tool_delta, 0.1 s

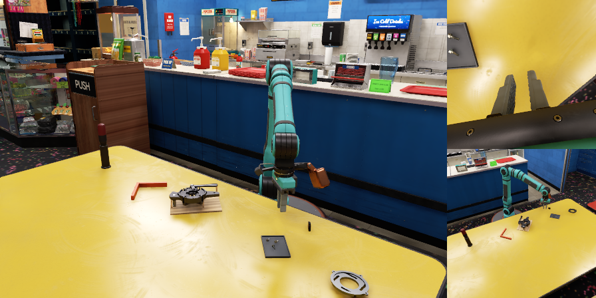R 204 594 1107, 0 100 -1, -16 1 99, 20. Base. Camera 1424, 0 33 95, 100 0 0

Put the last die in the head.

R467482505500499447500 B500500500
